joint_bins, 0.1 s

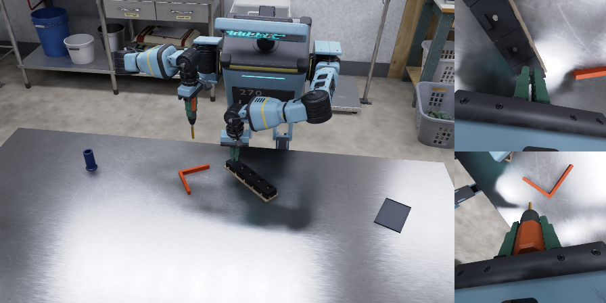R joints 133 63 -78 134 112 -103 -1, 348 -257 276, 1 0 -100, 97 -26 1, 33. L joints 122 -3 -107 102 90 -73 -69, 351 -89 68, 0 0 -100, 10 -99 0, 6. Torso joints 383. Base. Camera 1673 74 1133, -78 -11 -61, -14 99 0

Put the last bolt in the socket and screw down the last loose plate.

127 126 128 128 128 128 125 1 129 129 129 129 129 127 129 14 128 128 128 128
